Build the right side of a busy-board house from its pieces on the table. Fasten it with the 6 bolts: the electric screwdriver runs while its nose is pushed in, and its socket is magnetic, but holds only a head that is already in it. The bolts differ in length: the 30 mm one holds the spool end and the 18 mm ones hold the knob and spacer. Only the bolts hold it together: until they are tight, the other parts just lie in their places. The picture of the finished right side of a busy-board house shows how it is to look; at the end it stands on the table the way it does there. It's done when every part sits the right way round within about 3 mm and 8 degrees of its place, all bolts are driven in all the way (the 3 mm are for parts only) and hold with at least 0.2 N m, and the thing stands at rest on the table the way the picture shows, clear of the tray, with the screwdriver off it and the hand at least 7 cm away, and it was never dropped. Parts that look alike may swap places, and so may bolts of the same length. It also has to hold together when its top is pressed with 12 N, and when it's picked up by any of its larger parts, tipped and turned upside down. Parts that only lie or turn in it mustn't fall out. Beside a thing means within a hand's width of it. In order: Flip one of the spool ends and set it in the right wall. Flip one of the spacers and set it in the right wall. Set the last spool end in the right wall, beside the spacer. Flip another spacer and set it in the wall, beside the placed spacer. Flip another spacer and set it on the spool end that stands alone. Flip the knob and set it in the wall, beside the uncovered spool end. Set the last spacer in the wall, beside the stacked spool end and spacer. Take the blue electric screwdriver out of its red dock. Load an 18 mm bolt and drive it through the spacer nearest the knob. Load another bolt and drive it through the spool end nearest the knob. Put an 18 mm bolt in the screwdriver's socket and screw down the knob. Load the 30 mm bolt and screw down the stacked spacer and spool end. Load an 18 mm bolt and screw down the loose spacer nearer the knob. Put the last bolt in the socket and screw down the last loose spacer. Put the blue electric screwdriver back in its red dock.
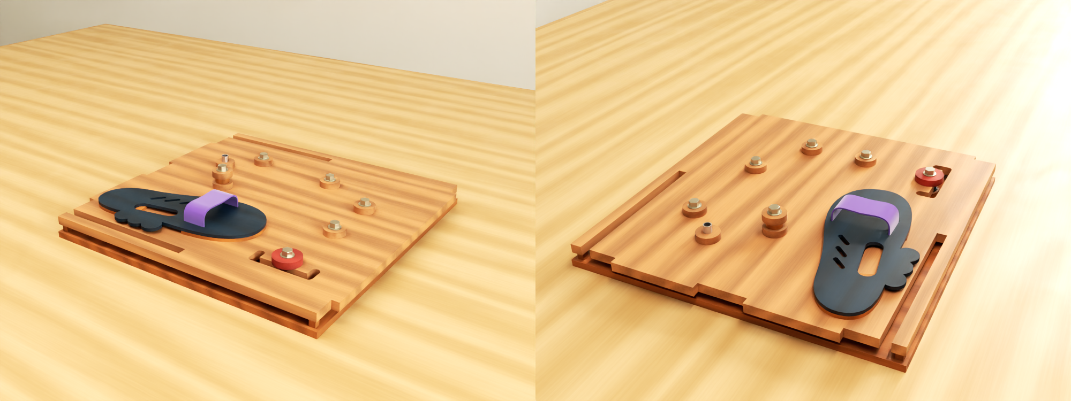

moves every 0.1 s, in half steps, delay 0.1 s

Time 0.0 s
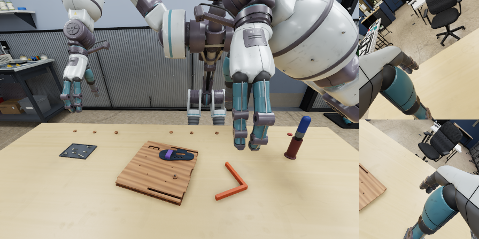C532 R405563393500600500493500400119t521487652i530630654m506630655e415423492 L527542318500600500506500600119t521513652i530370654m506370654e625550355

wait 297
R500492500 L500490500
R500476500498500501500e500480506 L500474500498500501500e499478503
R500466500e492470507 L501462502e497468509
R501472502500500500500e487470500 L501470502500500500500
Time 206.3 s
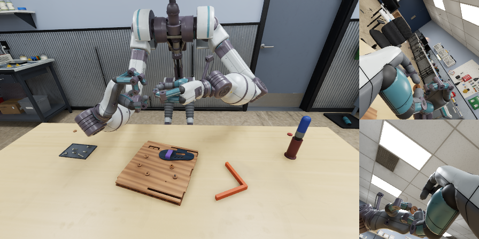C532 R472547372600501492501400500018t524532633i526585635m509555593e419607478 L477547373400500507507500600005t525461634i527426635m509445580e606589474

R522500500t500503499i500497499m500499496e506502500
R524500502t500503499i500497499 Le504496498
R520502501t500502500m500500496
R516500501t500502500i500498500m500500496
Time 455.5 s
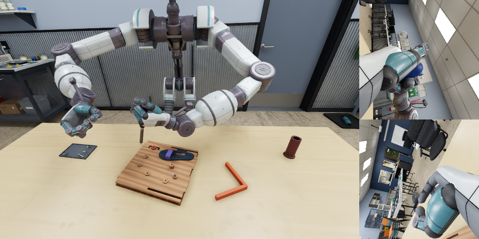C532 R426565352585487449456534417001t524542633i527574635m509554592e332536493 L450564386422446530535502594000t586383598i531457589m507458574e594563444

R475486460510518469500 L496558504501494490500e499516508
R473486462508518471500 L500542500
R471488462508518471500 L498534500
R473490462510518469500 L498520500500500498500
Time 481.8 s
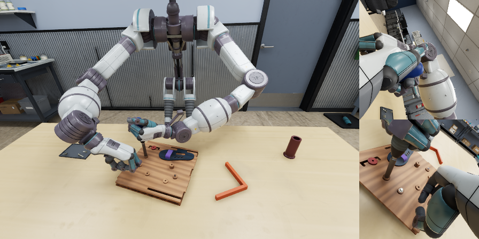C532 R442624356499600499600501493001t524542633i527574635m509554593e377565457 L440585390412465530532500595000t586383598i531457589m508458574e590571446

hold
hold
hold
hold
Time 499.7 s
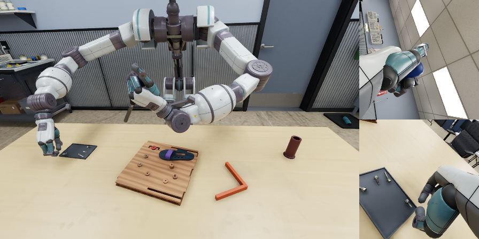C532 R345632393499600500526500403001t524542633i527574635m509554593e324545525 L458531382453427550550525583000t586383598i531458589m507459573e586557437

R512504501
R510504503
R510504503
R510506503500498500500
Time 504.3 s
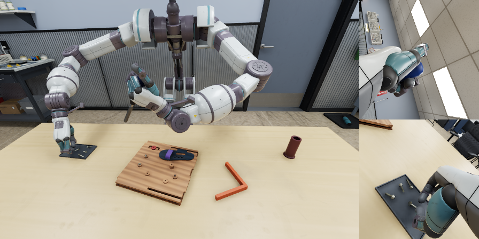C532 R357632400499600500527500404002t524542633i527574635m508554592e323543529 L458531382453427550550525583000t586383598i531458589m507459573e586557437

hold
hold
hold
hold
hold
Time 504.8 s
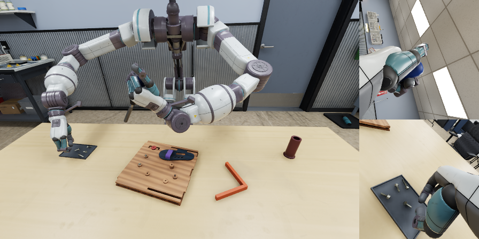C532 R357631399499600500527500404002t524542633i527574635m508554592e322542529 L458531382453427550550525583000t586383598i531458589m507459573e586557437

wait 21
R502500502
R506504502
R508506503
R510506503
R508504503
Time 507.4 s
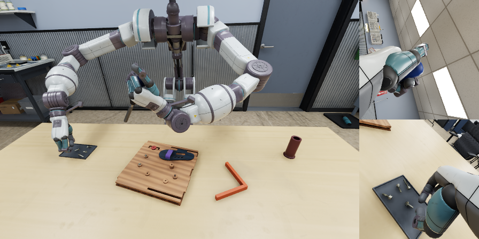C532 R358632400499600500527500404002t524542633i527574635m508554592e323543529 L458531382453427550550525583000t586383598i531458589m507459573e586557437

R510504503
R510504503
R510506503
R508506503
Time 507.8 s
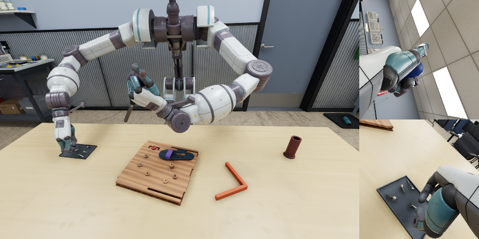C532 R360633400499600500527500404002t524542633i527574635m508554592e323544529 L458531382453427550550525583000t586383598i531458589m507459573e586557437

R508506501498498500500
R506508500
R502510500500500500500
R500510500
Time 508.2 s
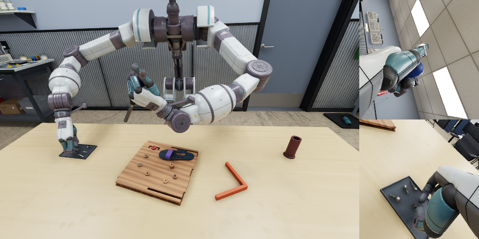C532 R362635400499600499527500404002t524542633i527574635m508554592e323545529 L458531382453427550550525583000t586383598i531458589m507459573e586557437

R500510502
R500508502e500496496
R500508502
R500506500
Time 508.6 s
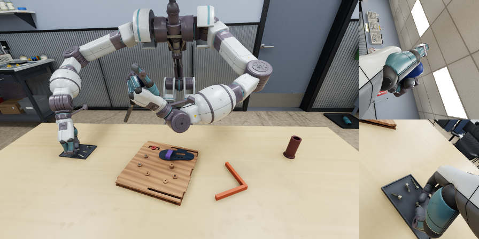C532 R362637401499600500527500404002t524542633i527574635m508554592e323545529 L458531382453427550550525583000t586383598i531458589m507459573e586557437

R500508500
R500510500
R500512502
R500514502
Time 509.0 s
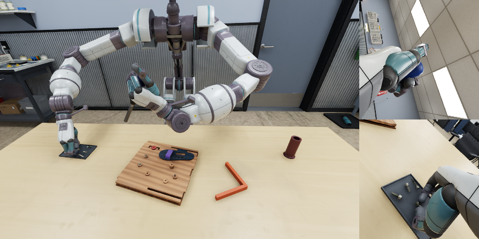C532 R362637400499600499527499404001t524542633i527574634m508554592e323545528 L458531383453427550550525583000t586383598i531458589m507459573e586557437

Ri499501502
R500502500
Rt500500501i499502503
hold
hold
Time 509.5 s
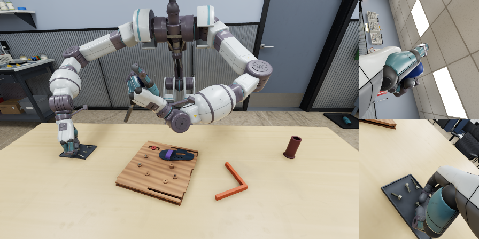C532 R362637400499600499527500404001t524542633i527573635m508554592e323545528 L458531382453427550550525583000t586383598i531458589m507459573e586557437

hold
R498504500i499503502
hold
R498504502t500503500i500499501
Rt500505500i500496501
Rt500505500i501495500
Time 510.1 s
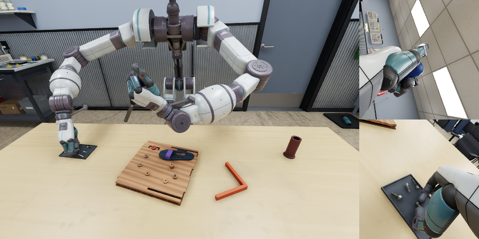C532 R362637401499600499527499404000t524544634i527573635m508554592e323545529 L458531383453427550550525583000t586383598i531458589m507459573e586557437

Rt500504500i501495500
R500506502t500504499i500495500
R500508500t500501500i500499501
Rt500501499i500499500
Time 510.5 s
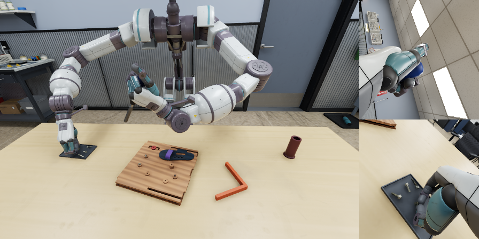C532 R361637401499600499527499404000t524548634i527568635m508554592e323545529 L458531383453427550550525583000t586383598i531458589m507459573e586557437

R500510502t501503498i501498499m500500497
R500512502t501505497i501496498m501500496
Rm501500496
Rm500500496
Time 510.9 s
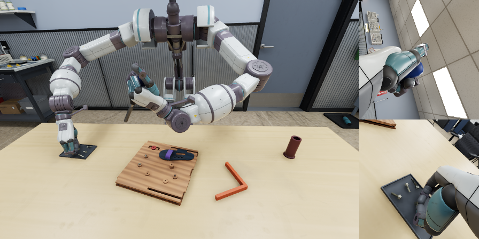C532 R361637400499600499527499404000t524548633i528567634m509554589e323545529 L458531383453427550550525583000t586383598i531458589m507459573e586557437

R500512502m500500496
Rm500500496
Rm500500496
Rm500500496
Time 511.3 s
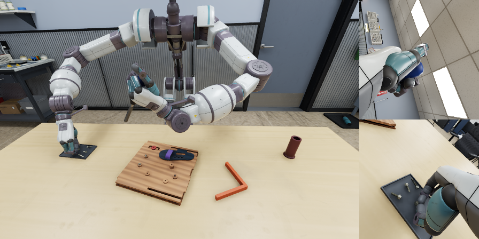C532 R361637400500600499527499404000t524548632i528567634m509554584e323545529 L458531383453427550550525583000t586383598i531458589m507459573e586557437

Rm500500496
Rm500501497
hold
Rm500501499
